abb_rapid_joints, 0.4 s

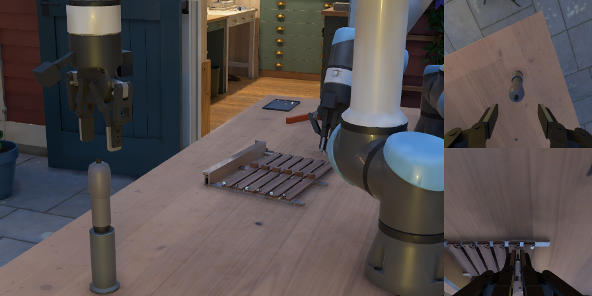R joints 17 -2 149 158 69 -62, 319 -109 57, 6 39 -92, -99 15 0, 6. L joints -42 1 103 104 90 25, 511 643 256, 0 0 -100, 92 -39 0, 63. Camera 13 1418 513, 35 -89 -29, -93 -37 1
T_ROB_R: MoveAbsJ [17.4,-1.9,148.8,157.5,69.4,-62.2], vmax, fine, tool0;
T_ROB_R: g_MoveTo 6.2;
T_ROB_L: MoveAbsJ [-41.8,0.8,102.7,103.6,89.8,25.1], vmax, fine, tool0;
T_ROB_L: g_MoveTo 62.6;

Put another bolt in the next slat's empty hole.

T_ROB_R: MoveAbsJ [17.4,-0.1,149.3,159.9,69.4,-62.2], vmax, fine, tool0;
T_ROB_R: g_MoveTo 5.4;
